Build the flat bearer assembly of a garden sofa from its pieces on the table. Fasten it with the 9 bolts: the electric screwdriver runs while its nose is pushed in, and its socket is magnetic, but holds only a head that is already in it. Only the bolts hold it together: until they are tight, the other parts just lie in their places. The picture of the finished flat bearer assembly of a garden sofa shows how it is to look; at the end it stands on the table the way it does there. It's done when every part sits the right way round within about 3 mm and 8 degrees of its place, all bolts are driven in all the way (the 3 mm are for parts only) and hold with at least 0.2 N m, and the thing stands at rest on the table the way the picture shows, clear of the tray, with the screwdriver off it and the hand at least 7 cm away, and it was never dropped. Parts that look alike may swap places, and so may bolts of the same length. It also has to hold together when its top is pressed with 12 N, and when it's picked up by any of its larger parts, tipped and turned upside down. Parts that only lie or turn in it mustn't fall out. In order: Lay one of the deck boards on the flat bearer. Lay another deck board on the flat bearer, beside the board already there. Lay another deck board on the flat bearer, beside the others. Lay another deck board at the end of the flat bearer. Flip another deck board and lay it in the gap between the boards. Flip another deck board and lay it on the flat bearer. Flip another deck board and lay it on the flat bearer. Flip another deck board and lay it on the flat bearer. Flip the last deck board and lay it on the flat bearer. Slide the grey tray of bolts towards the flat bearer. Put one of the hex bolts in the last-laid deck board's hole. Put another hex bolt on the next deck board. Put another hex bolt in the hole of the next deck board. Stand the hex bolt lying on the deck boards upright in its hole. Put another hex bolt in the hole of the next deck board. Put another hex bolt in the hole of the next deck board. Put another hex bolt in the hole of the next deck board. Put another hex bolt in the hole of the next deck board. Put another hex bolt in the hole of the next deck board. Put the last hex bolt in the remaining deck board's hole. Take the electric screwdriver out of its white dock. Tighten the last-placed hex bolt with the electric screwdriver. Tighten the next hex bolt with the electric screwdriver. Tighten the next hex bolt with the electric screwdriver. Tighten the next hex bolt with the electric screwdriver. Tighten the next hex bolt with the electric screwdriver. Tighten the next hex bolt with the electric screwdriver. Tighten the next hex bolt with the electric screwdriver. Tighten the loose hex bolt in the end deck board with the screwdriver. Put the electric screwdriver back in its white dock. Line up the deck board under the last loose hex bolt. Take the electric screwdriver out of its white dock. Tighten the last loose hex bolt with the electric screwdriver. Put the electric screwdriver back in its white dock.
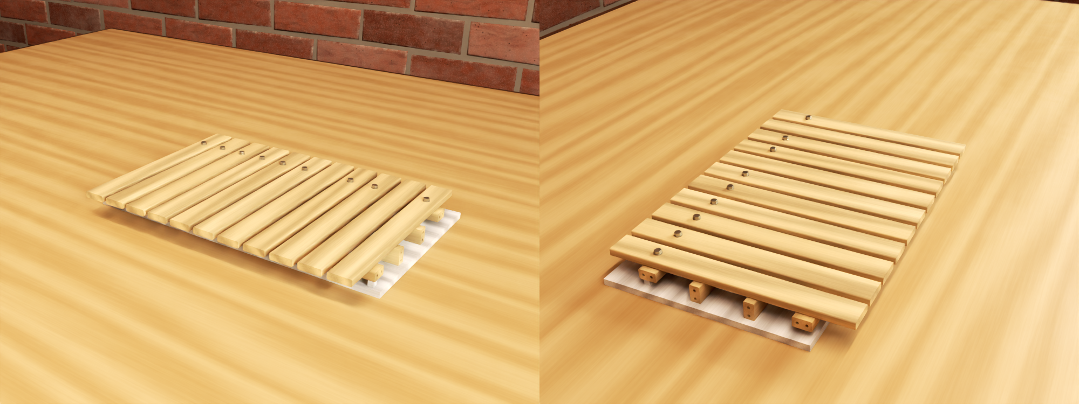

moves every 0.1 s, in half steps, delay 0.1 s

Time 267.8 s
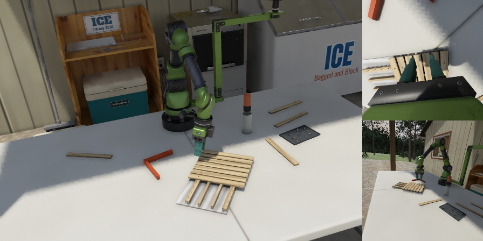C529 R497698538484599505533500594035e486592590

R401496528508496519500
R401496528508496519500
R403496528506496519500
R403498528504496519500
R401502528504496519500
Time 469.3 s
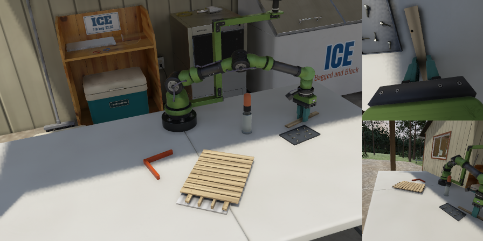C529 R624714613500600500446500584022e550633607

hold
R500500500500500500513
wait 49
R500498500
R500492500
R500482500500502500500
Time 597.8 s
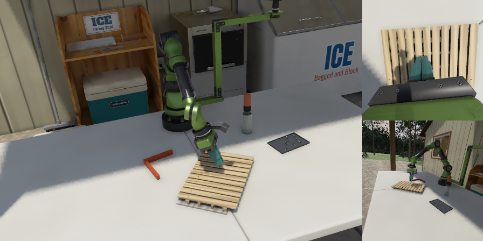C529 R516696512536593491475500403006e480598580

R416502437506508523500
R416502437506508523500
R416504435508510523500
R423506442506510521500
R436508453504508519500
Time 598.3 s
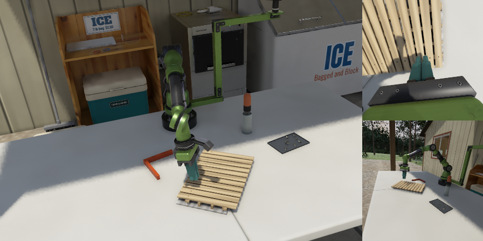C529 R492697494514599496466501406006e481607569

R453506467505504515500
R470504477503502508500
R485502488
hold
hold
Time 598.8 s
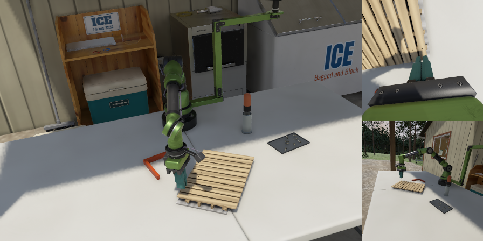C529 R483698487505600498463500407006e481616562

hold
hold
R500500500
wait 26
R502502498502500504500
R509504495505500511500
R515510493508500521500
R519514492511500527500
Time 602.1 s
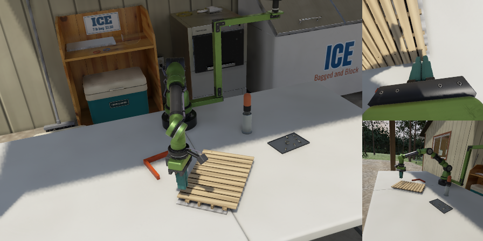C529 R485699487497600502463500407006e485619560

R521514490513500531500
R521514490511500531500
R519514492508500525500
R513512495506500517500
R506510499
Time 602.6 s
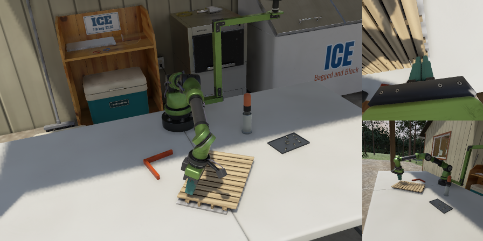C529 R490702484474596510463500407006e495632555

R502510500
R498510500500500500500
R498510500
R500508500
R500506500
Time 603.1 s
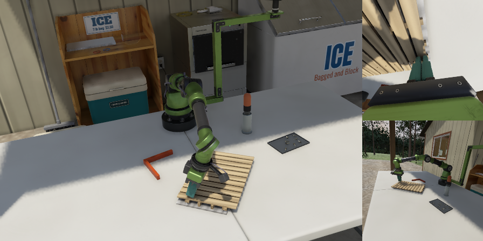C529 R490705484472595511463500407006e497636554

hold
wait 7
R500502500
hold
R502504502
hold
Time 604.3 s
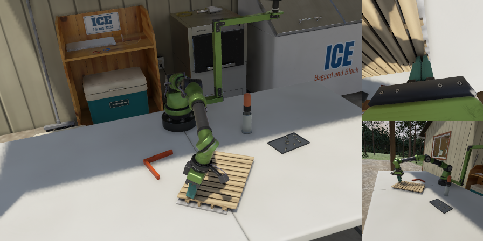C529 R490705484472595511463500407006e497637554

hold
R500500500
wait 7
R500500498
hold
hold
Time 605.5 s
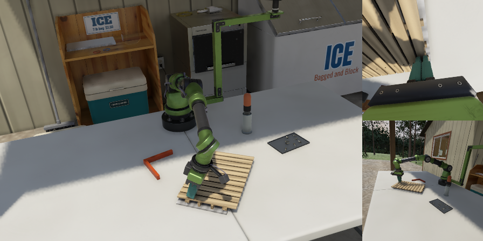C529 R490706484472595511463500407006e497637554

hold
hold
hold
hold
R500500500500500500509
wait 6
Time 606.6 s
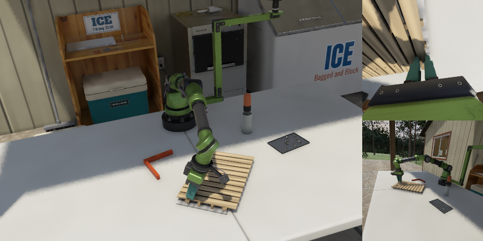C529 R490706484472595511463500407015e497637554

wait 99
R500494500
R502488502500500500511
R511480509500494500500
R522478518500490498500
R539478528498482496500
R554480540498474496500
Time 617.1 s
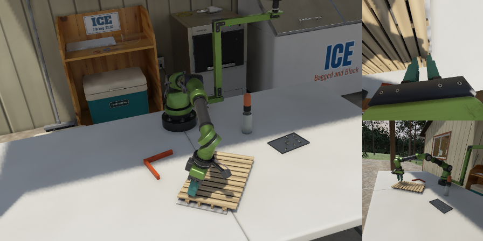C529 R492702486472595510467500406026e498632556

R569486549498470496500
R577492554500466496500e520440544
R583492557501464494500
R585492559501464494500
R587496559501464494500
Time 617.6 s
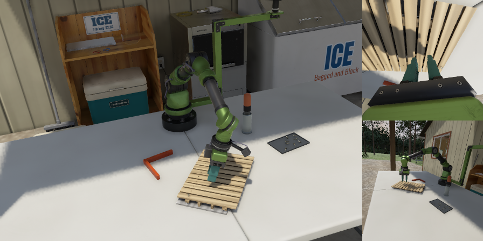C529 R511699500475597501496500400026e504614568

R587498559501464494500
R584500561503464494500
R584500561503464494500
R584502561503466494500
R586504561503466494500
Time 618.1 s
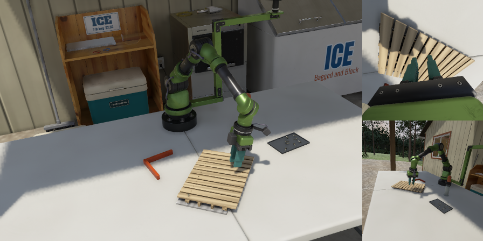C529 R537698518482598493533500406026e511605580

R587508559503464494500
R585512557505464494500
R583514559505464494500
R582516561505464494500e519508508
R580516560505464494500
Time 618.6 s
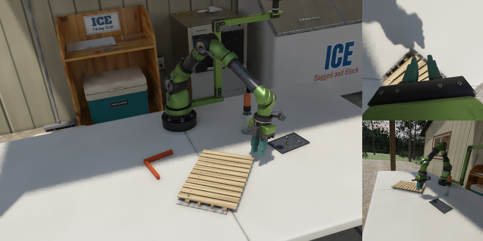C529 R558701533489599492560500420026e516605584

R580516560505466494500
R582518561504466496500
R581518558504466496500
R571520553504468496500
R558518544504474496500
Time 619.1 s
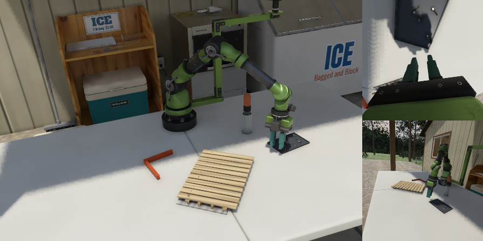C529 R582706551495600494585501447026e526611587

R543512532502482498500
R528506521502488498500
R513504511
hold
hold
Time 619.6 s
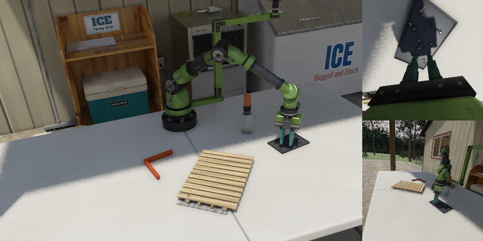C529 R591708558497600495591501459026e529614588

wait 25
R500500500500500500485
hold
R500502500
R502504500
R502508500
